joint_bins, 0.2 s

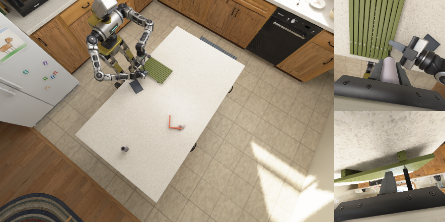R joints 57 46 -82 92 113 -33 121, 477 -62 55, 19 80 -57, -97 23 0, 0. L joints 87 2 -82 78 86 -97 72, 437 -56 184, -1 0 -100, -7 -100 0, 34. Torso joints 377. Base. Camera 1066 -690 1364, -13 27 -95, 85 53 4

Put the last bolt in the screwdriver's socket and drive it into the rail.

128 128 128 128 128 128 128 0 128 128 129 128 128 128 128 55 128 128 128 128
